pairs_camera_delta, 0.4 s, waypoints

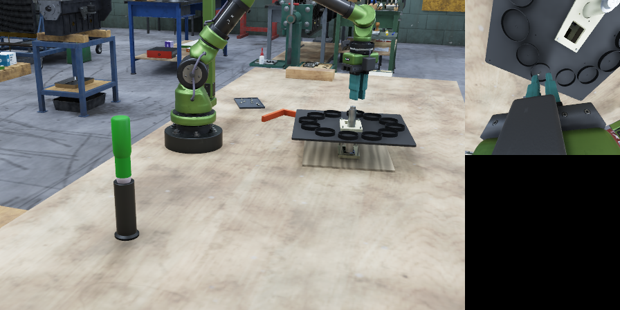R 363 -174 1582, -1 94 33, -88 15 -46, 15. Camera 504, 1 -94 -33

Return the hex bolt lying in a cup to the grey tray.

position x=+10 y=+12 z=-16 rotation rx=+0.1 ry=-3.2 rz=-1.1 grip=+38
